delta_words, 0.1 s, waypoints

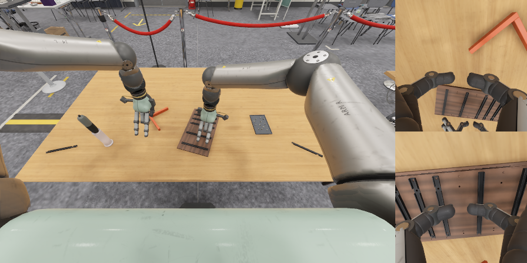R 53 593 444, -2 100 -5, -29 -5 -96, 16, tips 0 -18 129, 23 101 131, 0 16 131, -23 103 129. L -235 506 434, 0 100 0, 17 0 98, 16, tips 0 17 129, 23 -102 129, 0 -16 130, -23 -102 129. Base. Head 0 55. Camera 641, 0 82 58, 100 0 0

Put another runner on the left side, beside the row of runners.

R down 5 away 6 tipaway 0 open 1t500500500i500502498m500499500r500500500 L down 4 away 7 tipaway 0 close 1t500500500i500500500m500500500r500501500 B496500499 E501500
